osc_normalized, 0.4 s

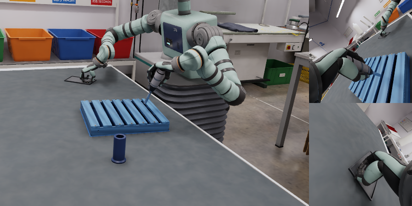R 493 -222 0, 1 0 -100, 90 -43 1, 0, tips 15 33 90, 16 44 91, 6 37 59. L 396 358 184, 16 -36 -92, -60 70 -38, 26, tips 12 -18 104, 20 -55 105, 4 -57 106. Base. Camera 1026 1486 567, -46 -82 -35, -88 46 9

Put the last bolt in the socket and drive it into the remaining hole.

[0.001, 0.000, 0.024, 0.000, 0.000, 0.000, 1.00, 0.000, 0.000, 0.000, 0.000, 0.000, 0.000, 0.000, 0.000, -0.008, 0.020, -0.038, 0.007, 0.007, 0.004, 0.000, 0.74, 0.000, 0.000, 0.000, 0.000, 0.000, 0.000, 0.000, 0.000, 0.000, 0.000, 0.000, 0.000]
